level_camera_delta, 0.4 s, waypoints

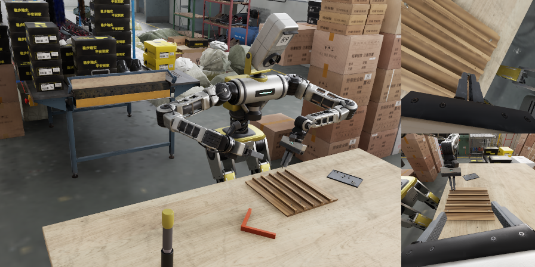R 230 656 1350, 78 46 43, 56 -20 -80, 100. L 430 811 1574, -34 91 -22, -71 -10 69, 6. Base. Camera 897, 2 39 92, 100 -5 0

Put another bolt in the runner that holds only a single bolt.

R500500500 L431520485472510520494
